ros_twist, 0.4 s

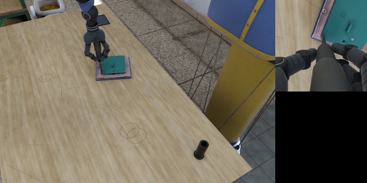R 635 -436 924, -1 1 -100, -100 9 1, 17, tips 0 -17 176, 15 28 177, -15 18 177. Base. Camera 912 481 1696, -33 -57 -75, -87 49 1

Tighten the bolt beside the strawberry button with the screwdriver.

twist: {linear: {x: -0.001, y: -0.001, z: -0.007}, angular: {x: 0.00, y: 0.00, z: 0.00}}
gripper: {position: 0.003}
thumb: {thumb_x: 0.000, thumb_y: 0.000, thumb_z: 0.000}
index: {index_x: 0.000, index_y: 0.000, index_z: 0.000}
middle: {middle_x: 0.000, middle_y: 0.000, middle_z: 0.000}
cmd_vel: {linear: {x: 0.000, y: 0.000}, angular: {z: 0.000}}
